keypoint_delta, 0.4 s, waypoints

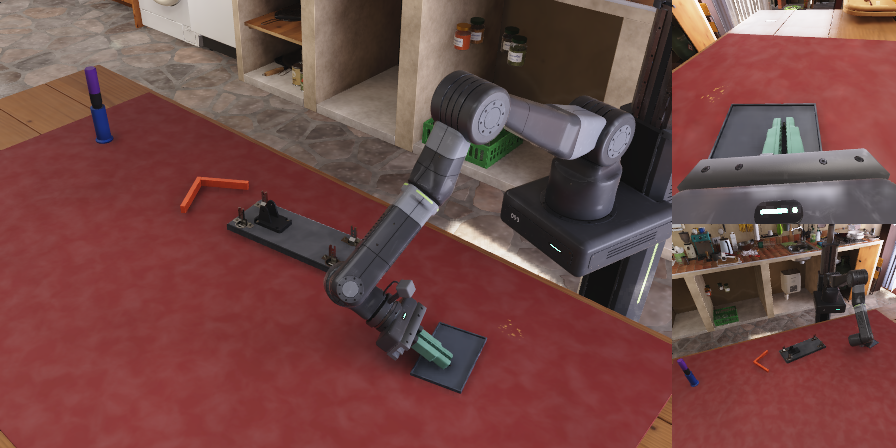R 193 953 905, 79 53 -31, -37 0 -93, 6. Base. Camera 971, 0 59 81, 100 0 0

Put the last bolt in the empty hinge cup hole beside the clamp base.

R477440521492510494497509506 B500500500
